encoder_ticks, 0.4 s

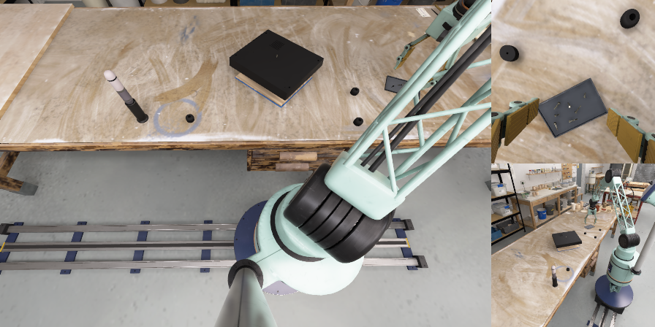R joints 67 38 103 -3 33 -160, 335 -744 82, 2 -11 -99, 100 9 1, 127. Torso joints 6. Base. Head -26 65. Camera 34 184 653, 38 -19 -91, -44 -90 0
2810,2483,3219,2015,2423,232,127,6,0,0,2048,1752,2788

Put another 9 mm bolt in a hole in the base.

2776,2488,3286,1908,2284,342,65,6,0,0,2048,1753,2788
